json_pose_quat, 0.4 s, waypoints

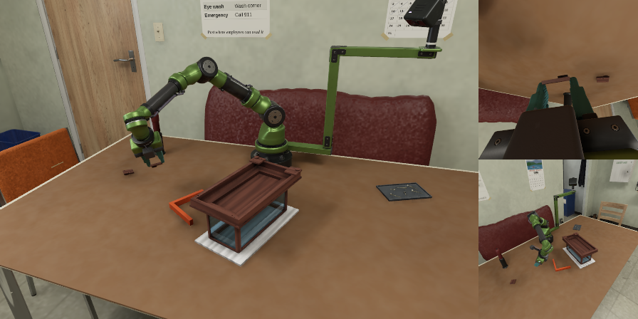R 319 -334 121, -51 -16 -85, 55 -82 -17, 38. Camera 1206 332 625, -84 -33 -43, -35 94 -3
{"arm": {"position": [0.319, -0.334, 0.121], "rotation": [0.003, -0.912, -0.302, 0.278], "gripper": 0.038}}

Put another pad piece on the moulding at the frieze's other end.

{"arm": {"position": [0.304, -0.336, 0.125], "rotation": [0.054, -0.928, -0.332, 0.162], "gripper": 0.000}}
